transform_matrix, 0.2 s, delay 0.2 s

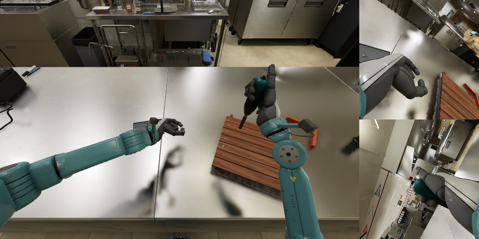R 516 -173 350, 47 79 40, 86 -51 -1, 0, tips 67 96 78, 20 29 80, 5 25 66. L 536 -19 109, 10 -94 -32, -92 -21 33, 8, tips 17 -31 106, 18 -64 108, 6 -43 74. Base. Head 0 48. Camera 151 0 592, 67 0 -74, 0 -100 0
right matrix: -0.191 0.863 0.468 0.516 -0.352 -0.505 0.788 -0.173 0.916 -0.014 0.400 0.350; gripper: 0.000; thumb: 0.067 0.096 0.078; index: 0.020 0.029 0.080; middle: 0.005 0.025 0.066
left matrix: 0.379 -0.920 0.099 0.536 -0.266 -0.211 -0.941 -0.019 0.886 0.330 -0.325 0.109; gripper: 0.008; thumb: 0.017 -0.031 0.106; index: 0.018 -0.064 0.108; middle: 0.006 -0.043 0.074
base: 0.000 0.000 0.000
head: -0.001 0.839

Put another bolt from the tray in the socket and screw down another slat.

right matrix: -0.191 0.863 0.469 0.516 -0.349 -0.506 0.789 -0.172 0.918 -0.013 0.397 0.350; thumb: 0.065 0.096 0.080; index: 0.021 0.029 0.069; middle: 0.005 0.029 0.060
left matrix: 0.550 -0.802 0.232 0.542 -0.322 -0.460 -0.827 0.019 0.770 0.380 -0.512 0.094; gripper: 0.000; thumb: 0.018 -0.039 0.102; index: 0.020 -0.053 0.102; middle: 0.006 -0.043 0.071
